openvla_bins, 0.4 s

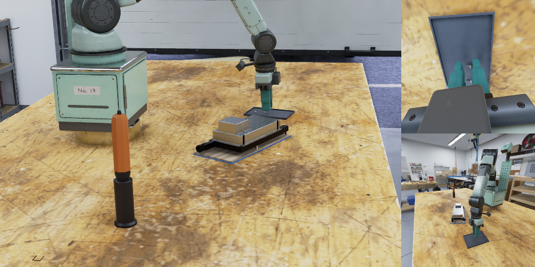R 221 -94 2082, 9 91 40, -31 41 -86, 17. Camera 570, -2 -95 -30

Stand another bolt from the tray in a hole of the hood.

127 121 125 145 88 90 41
